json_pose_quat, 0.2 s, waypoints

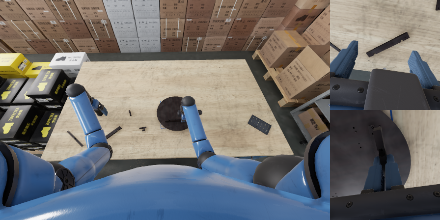R 481 -138 83, 0 0 -100, -100 -1 0, 10. L 485 417 195, 1 0 -100, 0 -100 0, 94. Base. Camera 97 -1 894, 50 -1 -87, -2 -100 0
{"right": {"position": [0.481, -0.138, 0.083], "rotation": [0.001, 0.712, -0.702, 0.002], "gripper": 0.010}, "left": {"position": [0.485, 0.417, 0.195], "rotation": [0.001, -1.000, 0.000, -0.004], "gripper": 0.094}, "base": [0.000, 0.000, 0.000]}

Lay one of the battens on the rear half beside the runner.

{"right": {"position": [0.481, -0.139, 0.064], "gripper": 0.000}}
